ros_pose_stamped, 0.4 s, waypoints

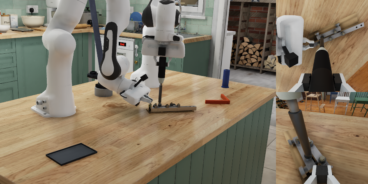R 359 -65 818, 91 25 -33, 27 -96 -1, 0. L 395 -25 998, -1 -2 -100, 90 44 -1, 34. Camera 1260 -1361 1295, -58 77 -27, 79 61 3
right_pose: {position: {x: 0.3595, y: -0.0647, z: 0.8180}, orientation: {x: -0.809, y: -0.108, z: -0.572, w: 0.080}}
right_gripper: {position: 0.0000}
left_pose: {position: {x: 0.3953, y: -0.0249, z: 0.9980}, orientation: {x: 0.530, y: 0.848, z: -0.009, w: 0.001}}
left_gripper: {position: 0.0336}

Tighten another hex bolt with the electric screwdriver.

right_pose: {position: {x: 0.3591, y: -0.0655, z: 0.8152}, orientation: {x: -0.811, y: -0.109, z: -0.569, w: 0.079}}
left_pose: {position: {x: 0.3950, y: -0.0241, z: 0.9982}, orientation: {x: 0.529, y: 0.848, z: 0.000, w: 0.000}}
left_gripper: {position: 0.0004}
